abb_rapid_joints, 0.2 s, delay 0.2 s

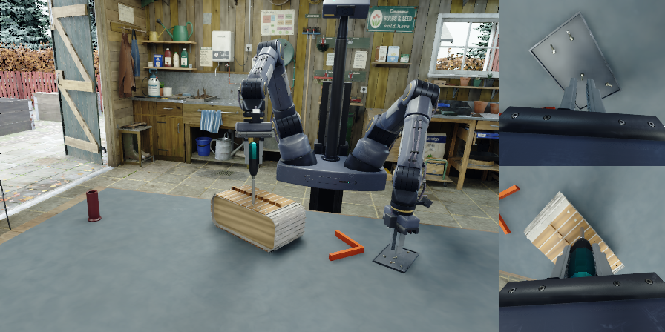R joints -13 29 -20 83 -7 60 -23, 545 -255 276, 15 6 -99, 36 -93 -1, 31. L joints -1 59 -6 79 -21 44 -52, 563 205 40, 0 0 -100, 91 41 0, 14. Torso joints 532. Base. Camera 1608 -47 567, -94 -20 -28, -21 98 3
T_ROB_R: MoveAbsJ [-13.4,28.9,-20.2,83.4,-7.0,59.6,-23.0], vmax, fine, tool0;
T_ROB_R: g_MoveTo 30.7;
T_ROB_L: MoveAbsJ [-1.0,58.8,-6.4,78.5,-21.1,43.7,-52.2], vmax, fine, tool0;
T_ROB_L: g_MoveTo 14.1;
Set_torso [532.0];
Set_base [0.0,0.0,0.0];

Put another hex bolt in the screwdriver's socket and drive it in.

T_ROB_R: MoveAbsJ [-13.4,28.9,-20.2,83.2,-6.9,60.0,-23.0], vmax, fine, tool0;
T_ROB_R: g_MoveTo 0.0;
T_ROB_L: MoveAbsJ [-2.1,58.9,-6.7,78.3,-21.1,43.8,-50.9], vmax, fine, tool0;
T_ROB_L: g_MoveTo 9.2;
